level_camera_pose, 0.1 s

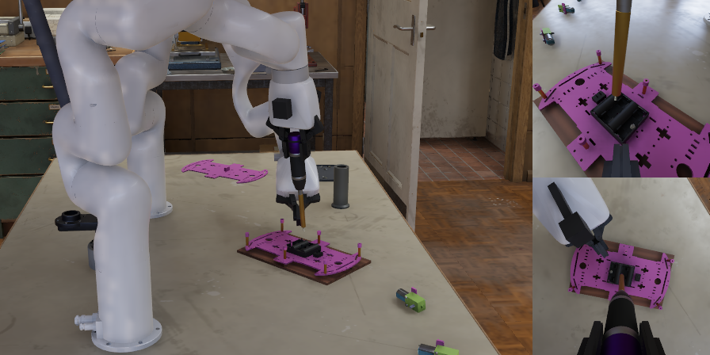R 62 447 1622, 9 99 11, 86 -2 -51, 31. L 73 636 1724, 2 60 -80, -100 1 -2, 0. Camera 709, 0 30 95, 100 0 0
R515612656509599511586498449031 L518659681502560420400501498000

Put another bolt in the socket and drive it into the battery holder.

R515617654509599511588497452019 L516662678496564423400500505000
